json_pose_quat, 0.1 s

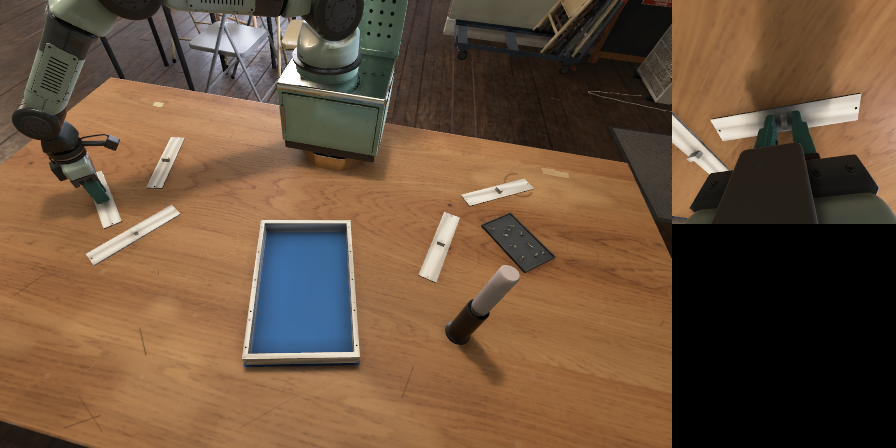R 343 -522 18, 0 0 -100, -67 -74 0, 24. Camera 777 154 651, -61 -11 -79, -22 97 4
{"arm": {"position": [0.343, -0.522, 0.018], "rotation": [0.002, 0.933, -0.360, 0.001], "gripper": 0.024}}

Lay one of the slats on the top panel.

{"arm": {"position": [0.343, -0.522, 0.019], "gripper": 0.000}}
